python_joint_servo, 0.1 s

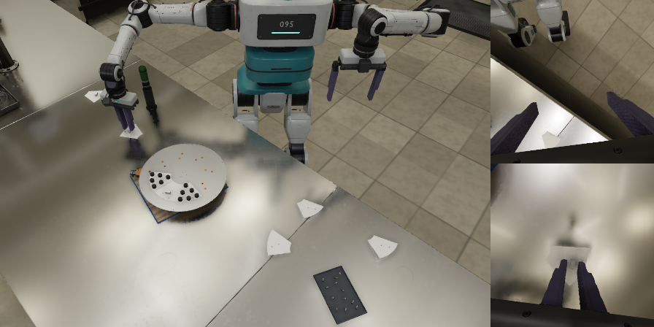R joints 105 108 -118 94 -95 77 6, 253 -621 32, 0 0 -100, -31 -95 0, 20. L joints 110 48 -86 111 -70 102 -114, 394 198 280, 0 0 -100, 0 100 0, 128. Torso joints 327. Base. Camera 1323 -208 1025, -65 4 -76, 5 100 1
right.servo_j([1.824, 1.891, -2.055, 1.648, -1.667, 1.339, 0.096])
right.gripper.move(0.020)
left.servo_j([1.912, 0.836, -1.494, 1.946, -1.229, 1.787, -1.983])
left.gripper.move(0.128)
torso.move(0.327)
base.move(0.000, 0.000, 0.000)

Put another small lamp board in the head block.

right.servo_j([1.821, 1.888, -2.064, 1.644, -1.665, 1.328, 0.096])
